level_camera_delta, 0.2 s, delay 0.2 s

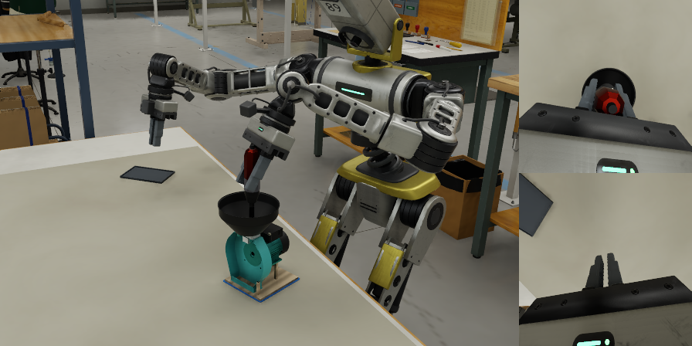R -286 532 1525, -15 98 -14, 67 0 -74, 9. L -22 458 1075, -43 87 -23, -46 1 89, 30. Base. Camera 724, 0 38 93, 100 -1 0

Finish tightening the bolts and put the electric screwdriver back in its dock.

R500500500500500500501 L499505500500500500470 B500500500
